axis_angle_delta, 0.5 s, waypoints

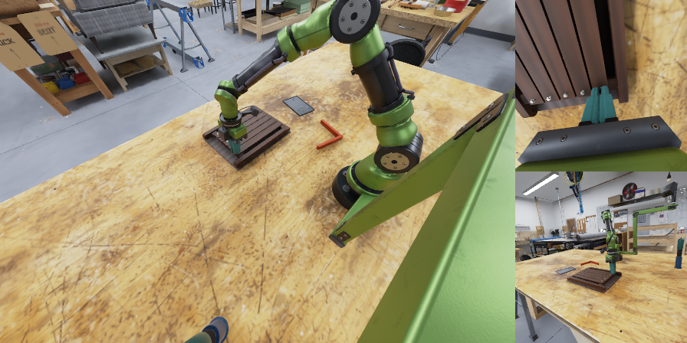R 412 204 50, -1 1 -100, -100 0 1, 5. Camera 32 450 536, 41 -40 -82, -69 -72 0

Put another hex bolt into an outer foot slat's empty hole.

position: 0.0 -0.3 0.8; rotation: 0.00 0.00 -1.00 0.3; gripper: 2.0
